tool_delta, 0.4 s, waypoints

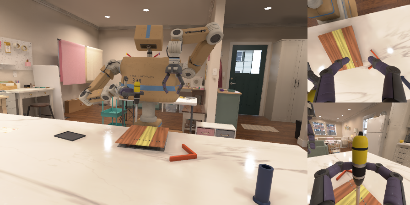R -77 111 957, 65 0 -76, -76 1 -65, 25, tips 0 -20 129, 0 22 130. L 107 95 1018, -1 100 0, 93 1 -37, 46, tips 0 31 146, 0 -31 147. Base. Camera 378, 1 16 99, 100 -4 0

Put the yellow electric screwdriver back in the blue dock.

R500500501500500500485t500513494i500479490 L512532503499501485501t500501500i500500500 B500500500
